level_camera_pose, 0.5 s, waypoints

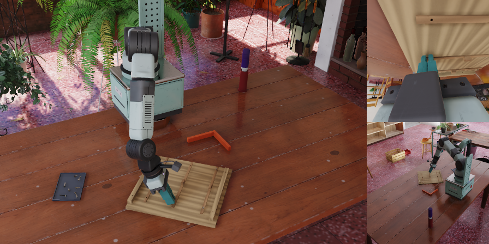R -29 1036 1142, 41 91 -3, 8 0 100, 6. Camera 1068, 1 54 84, 100 -2 0
R493759535541591497508500600006

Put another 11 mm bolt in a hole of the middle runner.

R493760535541591497508500600000
